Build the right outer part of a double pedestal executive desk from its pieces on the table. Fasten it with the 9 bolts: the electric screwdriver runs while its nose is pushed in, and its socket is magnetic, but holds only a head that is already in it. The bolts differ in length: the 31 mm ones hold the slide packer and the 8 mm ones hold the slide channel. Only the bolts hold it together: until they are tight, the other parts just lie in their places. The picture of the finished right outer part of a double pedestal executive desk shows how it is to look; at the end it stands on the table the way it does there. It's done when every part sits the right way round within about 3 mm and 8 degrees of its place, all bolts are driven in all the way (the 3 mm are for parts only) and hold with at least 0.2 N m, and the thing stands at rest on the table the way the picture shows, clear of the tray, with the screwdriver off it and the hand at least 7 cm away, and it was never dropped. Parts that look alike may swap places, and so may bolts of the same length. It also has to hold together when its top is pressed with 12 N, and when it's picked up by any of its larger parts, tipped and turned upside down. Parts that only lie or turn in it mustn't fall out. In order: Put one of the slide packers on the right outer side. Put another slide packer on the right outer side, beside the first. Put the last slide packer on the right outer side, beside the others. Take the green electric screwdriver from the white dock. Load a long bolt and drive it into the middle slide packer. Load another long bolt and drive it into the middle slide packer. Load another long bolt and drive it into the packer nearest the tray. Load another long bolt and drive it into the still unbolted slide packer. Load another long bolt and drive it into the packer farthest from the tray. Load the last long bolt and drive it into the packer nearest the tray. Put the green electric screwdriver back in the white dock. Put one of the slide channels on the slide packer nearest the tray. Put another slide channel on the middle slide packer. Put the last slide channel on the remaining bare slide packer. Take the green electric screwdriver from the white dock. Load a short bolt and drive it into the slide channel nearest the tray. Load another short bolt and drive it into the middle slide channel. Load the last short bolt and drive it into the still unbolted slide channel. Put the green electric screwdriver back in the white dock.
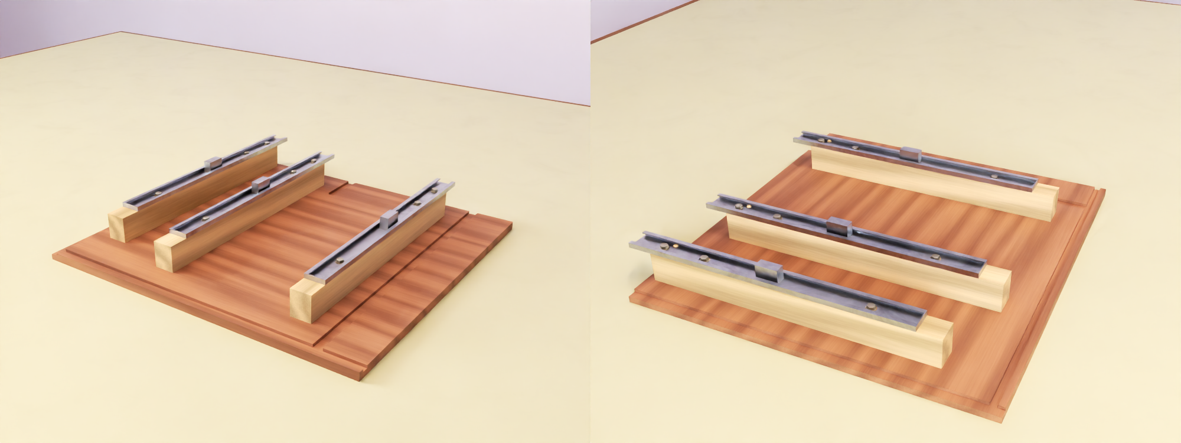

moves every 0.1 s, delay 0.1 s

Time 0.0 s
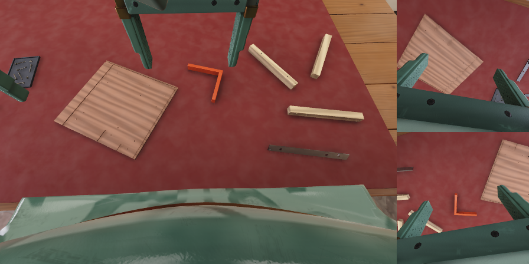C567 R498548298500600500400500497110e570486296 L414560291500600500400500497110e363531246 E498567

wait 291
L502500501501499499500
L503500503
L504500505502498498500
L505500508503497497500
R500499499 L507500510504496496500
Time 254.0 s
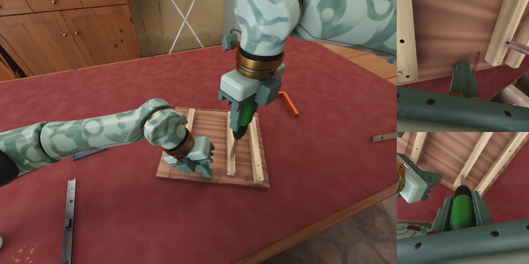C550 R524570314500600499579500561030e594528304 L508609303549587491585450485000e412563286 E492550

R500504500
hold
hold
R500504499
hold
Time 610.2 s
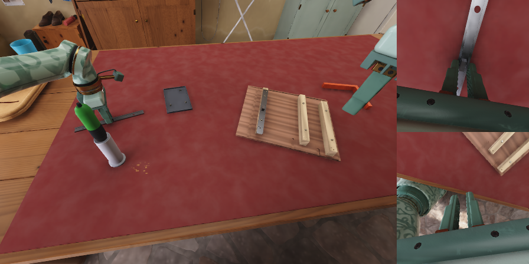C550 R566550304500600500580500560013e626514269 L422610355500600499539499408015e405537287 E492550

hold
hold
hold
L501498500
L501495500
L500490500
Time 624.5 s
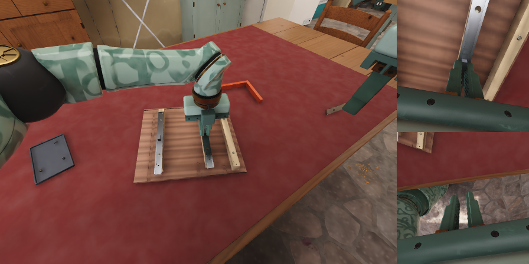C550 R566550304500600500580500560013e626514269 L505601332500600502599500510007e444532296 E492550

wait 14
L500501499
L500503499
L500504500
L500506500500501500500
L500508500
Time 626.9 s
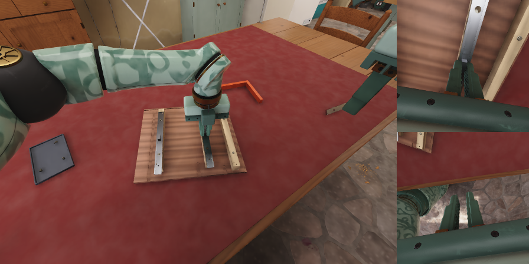C550 R566550304500600500580500560013e626514269 L505601332500600502599500510007e444533296 E492550

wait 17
L499501499
hold
L499502499
L499503499
L500504499
L500499500
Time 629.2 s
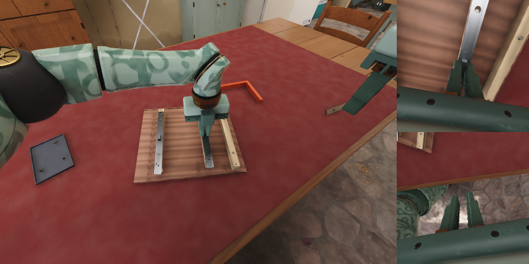C550 R566550304500600500580500560013e626514269 L505601332500600502599499510007e443533296 E492550

hold
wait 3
L500500499
hold
hold
hold
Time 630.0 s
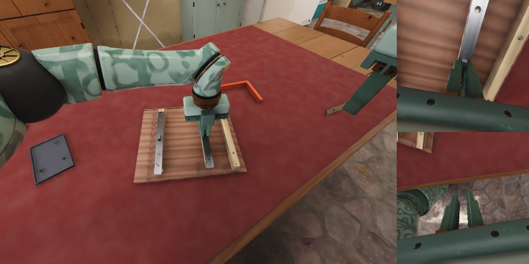C550 R566550304500600500580500560013e626514269 L505601332500600502599500510007e444533296 E492550

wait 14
L500500501
L500500501501500500500
hold
hold
L501500499
hold
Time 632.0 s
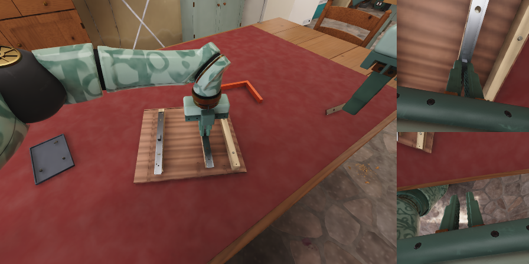C550 R566550304500600500580500560013e626514269 L505601332500600502599500510007e444533296 E492550

hold
L500500499
hold
L499501500
hold
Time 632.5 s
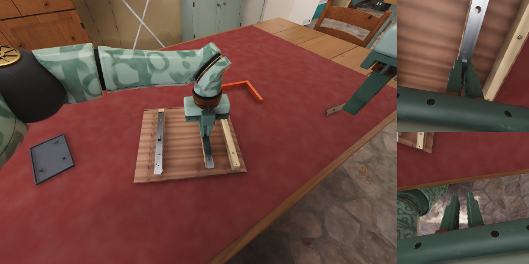C550 R566550304500600500580500560013e626514269 L506601332500600502599500510007e444533296 E492550

L499503501
hold
L500499500500500500500
hold
hold
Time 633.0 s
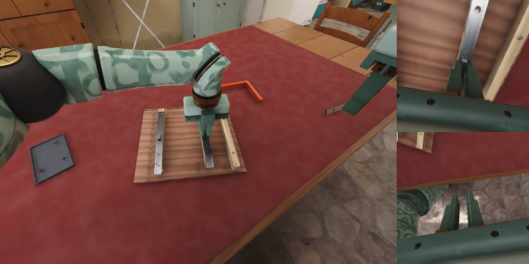C550 R566550304500600500580500560013e626514269 L505601332500600502599499510007e444533296 E492550

hold
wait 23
L500500499501501501500
hold
L499500499502500501500
hold
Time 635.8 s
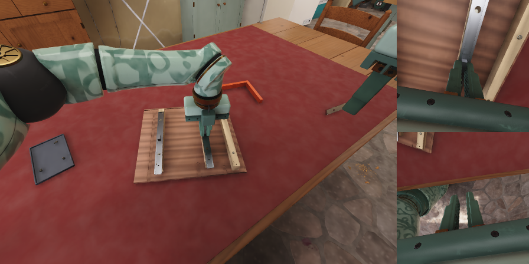C550 R566550304500600500580500560013e626514269 L505601332500600502600500509007e444532296 E492550

L499501500
L500501501
L500501502
L499501502
hold
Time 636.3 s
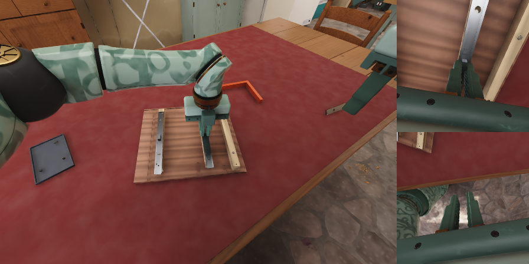C550 R566550304500600500580500560013e626514269 L505601332499600503600500510007e444532296 E492550

L499501500
L500502499
L500503499
L500504499
L500499500500500500500
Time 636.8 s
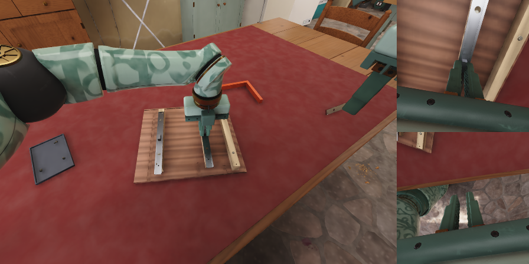C550 R566550304500600500580500560013e626514269 L505601332499600503600500510007e444532296 E492550

hold
hold
L500500499501500500500
hold
hold
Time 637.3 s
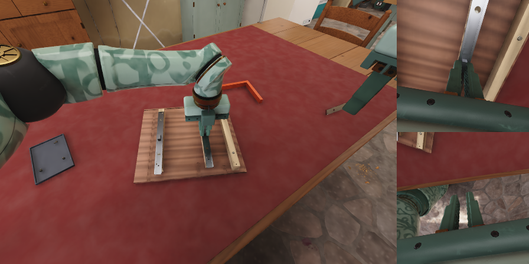C550 R566550304500600500580500560013e626514269 L505601332499600504600500510007e444532296 E492550

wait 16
L500500499
L500500498501500500500
hold
L500500499502500500500
hold
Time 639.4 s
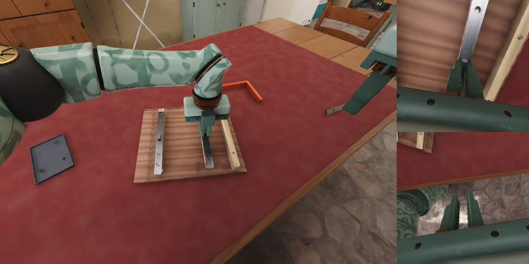C550 R566550304500600500580500560013e626514269 L505601332499600504600500510007e443532296 E492550

L501501501
hold
L500501501
hold
L500501500
hold
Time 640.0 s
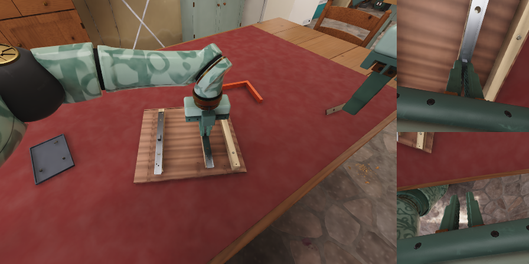C550 R566550304500600500580500560013e626514269 L505601332500600505600500510007e444532296 E492550

L500502499
L500503499
L500505499
L500499500500500500500
hold
hold
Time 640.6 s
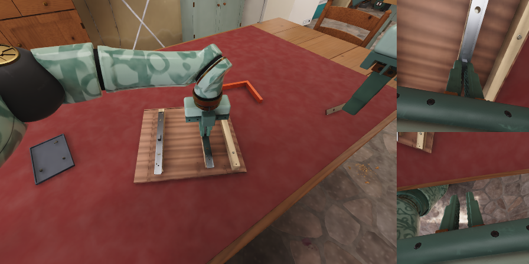C550 R566550304500600500580500560013e626514269 L506601332500600505600500510007e443532296 E492550

hold
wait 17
L500500499501500500500
hold
L499500499501500500500
hold
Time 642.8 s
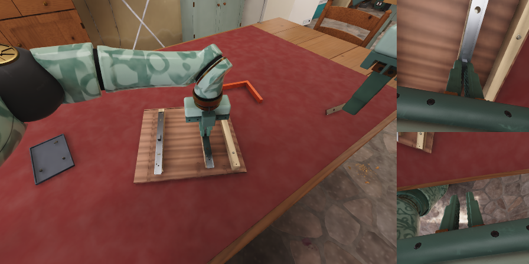C550 R566550304500600500580500560013e626514269 L506601332500600505600500510007e443532296 E492550

L500501499502500500500
L500501500
hold
L500501501
hold
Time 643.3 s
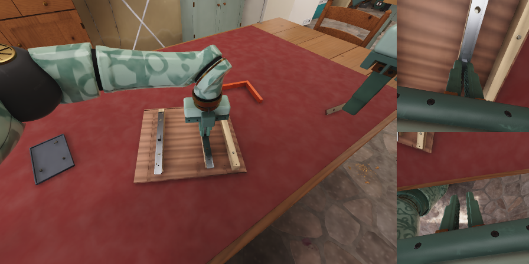C550 R566550304500600500580500560013e626514269 L505601332500600506600500510007e443532296 E492550

hold
L499502499
hold
L500503499
L500504500
L500499500500500500500
hold
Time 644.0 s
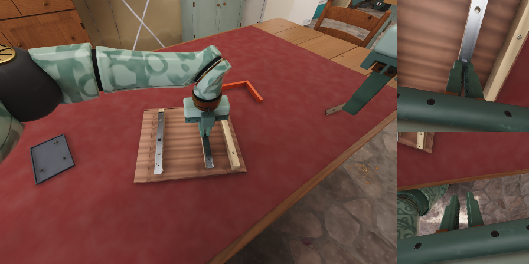C550 R566550304500600500580500560013e626514269 L505601332500600506600500510007e443532296 E492550

hold
hold
hold
hold
hold
hold
hold
hold
L500500499
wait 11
L500499499501500500500
hold
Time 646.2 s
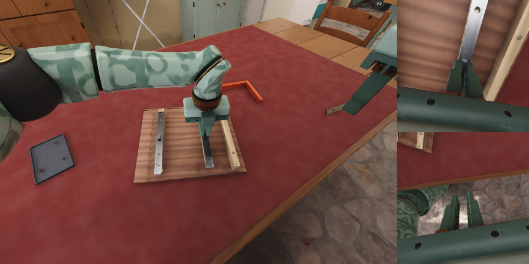C550 R566550304500600500580500560013e626514269 L505601332500600506599500510007e443532296 E492550

L500500499
hold
hold
L501500501
hold
hold
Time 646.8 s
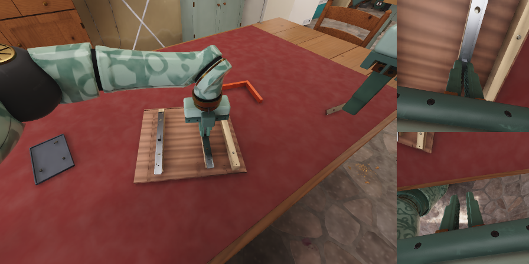C550 R566550304500600500580500560013e626514269 L506601332500600507599499510007e443532296 E492550

hold
hold
L500501499
L500502499
L500503499
L500504500
L500499500
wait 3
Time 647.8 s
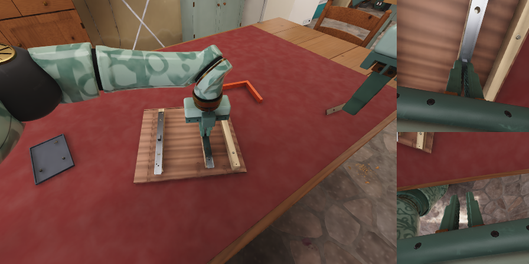C550 R566550304500600500580500560013e626514269 L506601332500600507599499510007e443532296 E492550

hold
hold
hold
hold
hold
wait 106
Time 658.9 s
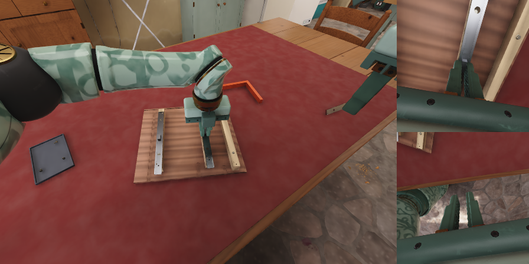C550 R566550304500600500580500560013e626514269 L506601332500600507599499510007e443532296 E492550

hold
L499499499
L499499498
hold
L500499498
L499499498
L499500498
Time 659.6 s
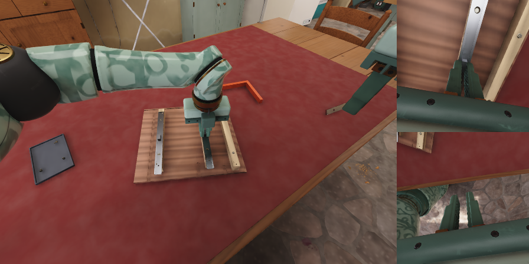C550 R566550304500600500580500560013e626514269 L505601331500600507599499510007e442532296 E492550

L500501499
L500502500
L500503500
L500503499
L500504499
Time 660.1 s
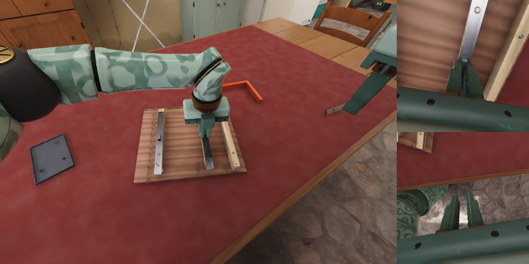C550 R566550304500600500580500560013e626514269 L505602331500600507599499510007e442532296 E492550

L500504499
L499505499
hold
L500500500
L500500499
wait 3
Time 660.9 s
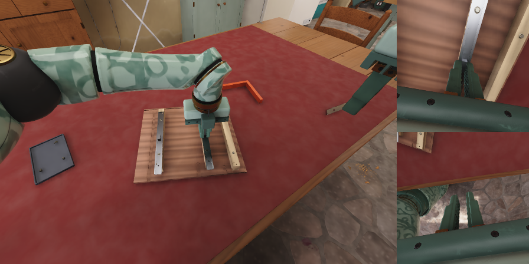C550 R566550304500600500580500560013e626514269 L505602331500600507599499510007e442532296 E492550

hold
hold
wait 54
R500500500500501500500 L499500499500500500514
R499502502499504500500 L499500499500500500506
R498507506498509499504 L499499499
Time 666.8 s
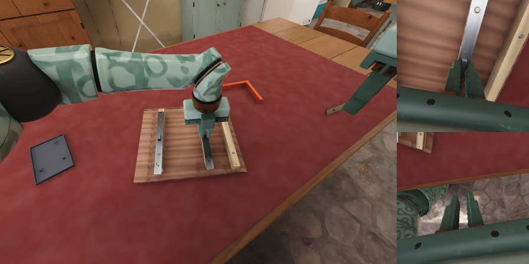C550 R566550304500600500581500559013e626514269 L505602331500600507599499510018e442532296 E492550

R497513512496517497500 L498496500
R495517517495523496500 L499490500
R494520520495527496497 L500482500
R494522521495529495500 L499474499
R494523521495531493500 L495466497
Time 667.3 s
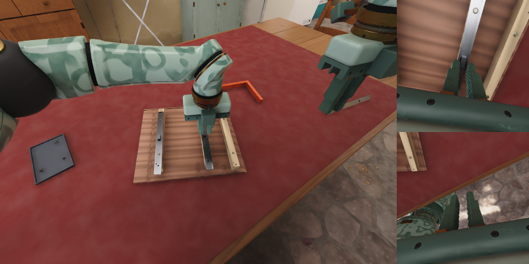C550 R564558312504599491597499525014e622514276 L505597331500600507599499510013e442530295 E492550

R494523520495531492500 L488464493500502500500
R495522520496530492500 L478467487499504500500
R494521520496529492500 L467472481499505501500
R493521519496528491500 L459476478499506501500
R493521519497528489500 L455480477498507501500
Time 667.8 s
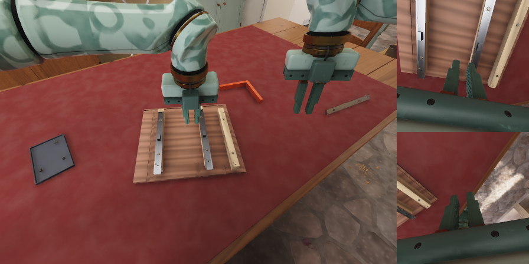C550 R561570323509597478596485475014e612517289 L496581326500600507600500505013e431518293 E492550

R494523522497530488500 L452481475498508501500
R495524523498530488500 L452481474498508501500
R495523522498528487500 L453481473498507501500
R495520520498526487500 L454481474498507501500
R495518519499524488500 L455482475498508501500
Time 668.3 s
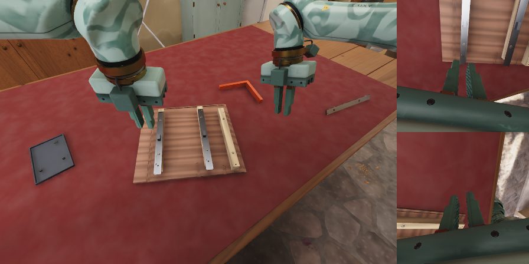C550 R558583335516592464560462430014e598523300 L469569312500600505600500490013e405511282 E492550

R496515516499519490500 L454482474498508500500
R498509510500512493500 L453482474498507501500
R498504504500506496500 L452482473498507501500
L452483472498508501500
R500500500501500500500 L453483474498508501500
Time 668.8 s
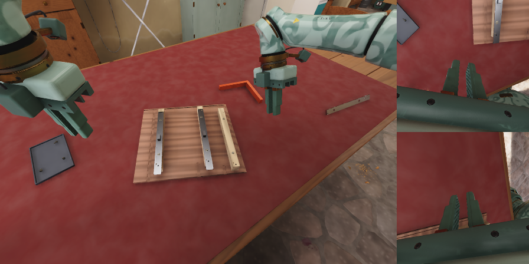C550 R556589341518589457534454418014e587527306 L444560299501600503597500477013e384508263 E492550

L453483476498507501500
L457483478498507501500
L462484480499506501500
L469487483499505500500
L479492488499503501500
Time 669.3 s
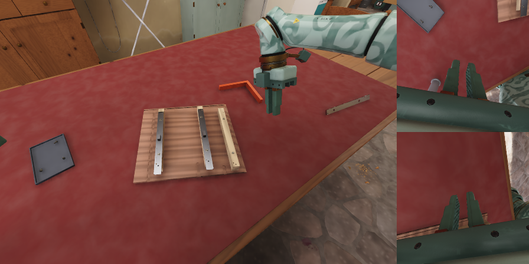C550 R556589342518589458535455418014e587528306 L422551287501600501593500464013e371511240 E492550

L488495494499502501500
L495498498
hold
hold
hold
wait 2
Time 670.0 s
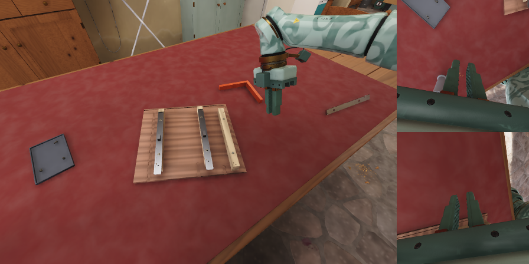C550 R556589342518589458535455418014e587528306 L418550285500600500593500462013e368513235 E492550

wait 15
B501496500
B504487500
B507476500
B510465499
B513456499
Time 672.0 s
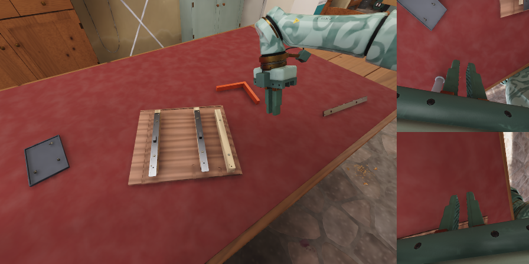C550 R556589342518589458535455418014e588528306 L418550285501600500593499462013e369513235 E492550

B515449500
B517443500
B518438499
B519435499
B519436499
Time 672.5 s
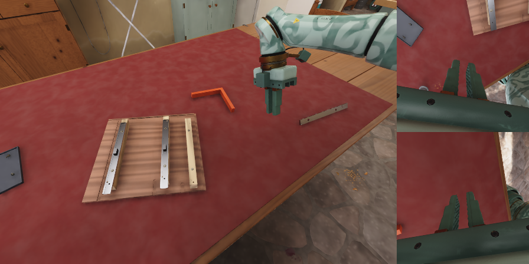C550 R556589342518589458535455418014e588527306 L418550285501600500593499462013e369513235 E492550

B518438499
B517442499
B515448499
B513456500
B510466500
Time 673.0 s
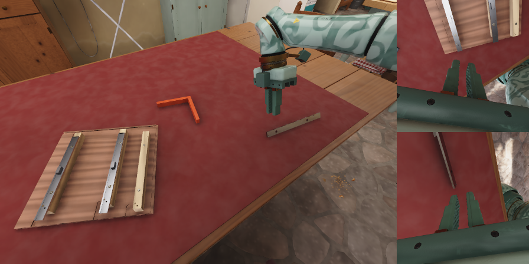C550 R556589342518589458535455418014e590527307 L418550285500600500593500462013e371513236 E492550

L498500498 B507476500
B504486500
hold
hold
hold
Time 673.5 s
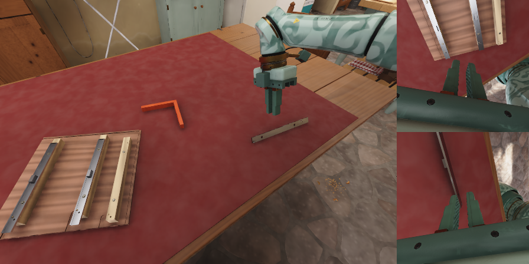C550 R556589342518589458535455418014e587527306 L417550285500600500593500462013e368513234 E492550

hold
hold
hold
hold
hold
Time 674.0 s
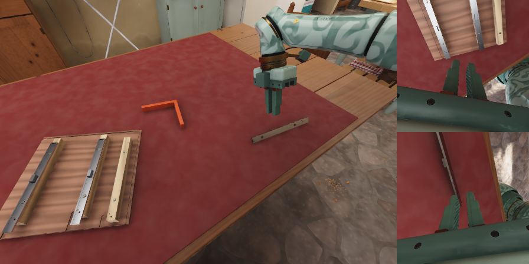C550 R556589342518589458535455418014e587527306 L418550285500600500593500462013e368513234 E492550

hold
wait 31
R501502499
R502507499
R503513498
R504518498
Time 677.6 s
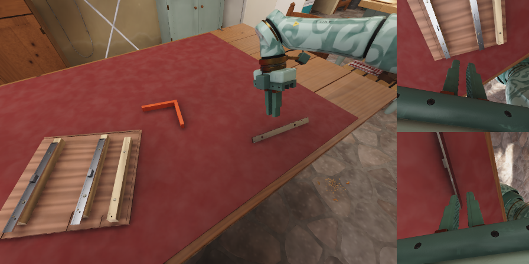C550 R557591341518589458535455418014e588528306 L418550285500600500593500462013e368513235 E492550

R504521498
R504521498
R503517498
R502510499
R501505499
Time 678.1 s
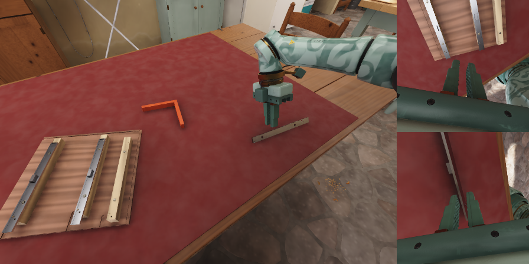C550 R559601340518589458535455418014e589534306 L418550285500600500593500462013e368513234 E492550

hold
hold
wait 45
R500500500 L504500501500499499500
R500501499 L509502503500499498509
R500505498 L519505507501497495500
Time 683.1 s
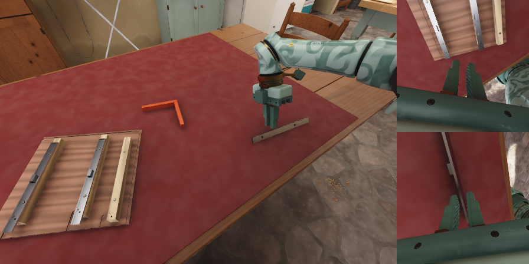C550 R559602341518589458535455418014e589535306 L418550285501600500593499463013e369513235 E492550

R500508496 L530507512501495492500
R501510494 L543510516501493489500
R502510494 L552512519501491487500
R501509495 L557513520500491485500
R501506497 L556513520500491485500e514505532
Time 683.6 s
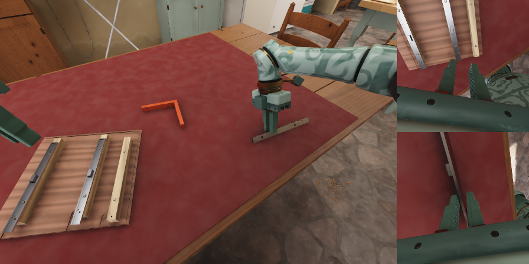C550 R559607339518589458535455418014e591538305 L436554292516599502595486472022e372513247 E492550

R501502498 L554512520500491485500
R501500499500500500486 L554511520500491485500
L554511521499491485500
L553512521499492485500
R500498499 L552512520499492485500
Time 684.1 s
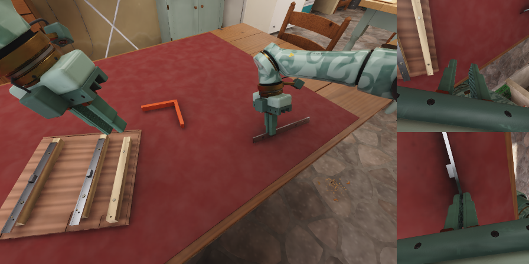C550 R559608337518589459535455418003e592538305 L466561303539592504591461488022e381517264 E492550

R500496499 L552513520498492485500
R500488499 L552512520498492485500
R499478499 L552512520498492485500e526520525
R498469499500499501500 L550513518498493487500
R497462498500498503500 L548516515498494488500
